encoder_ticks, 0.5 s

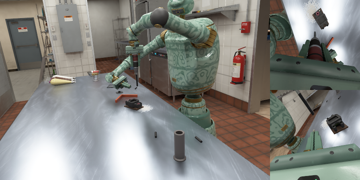R joints 67 31 -85 57 -59 103 -126, 463 -102 102, -46 87 -18, 86 39 -34, 2. L joints 123 11 -105 100 139 -93 1, 428 0 270, 1 2 -100, 94 -34 1, 34. Torso joints 293. Base. Camera 785 1241 480, -25 -93 -28, -96 28 -8
2816,2406,1078,2701,1378,3219,612,2,3451,2175,853,3184,3633,990,2063,34,293,0,0,2048

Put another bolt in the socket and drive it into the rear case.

2724,2297,1151,2688,1414,3168,412,0,3454,2172,851,3183,3636,999,2087,24,293,0,0,2048
